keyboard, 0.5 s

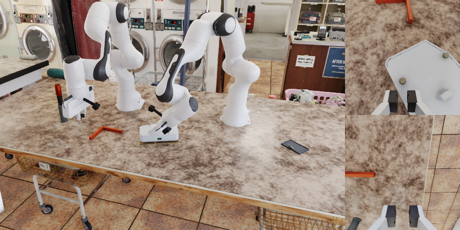R -442 607 1233, 0 100 0, -33 0 -95, 17. L -99 713 1299, -70 64 33, 42 -1 91, 12. Camera 808, 0 44 90, 100 0 0

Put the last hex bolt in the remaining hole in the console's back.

L> d37 r53 s36 i7 q9 l6 z3
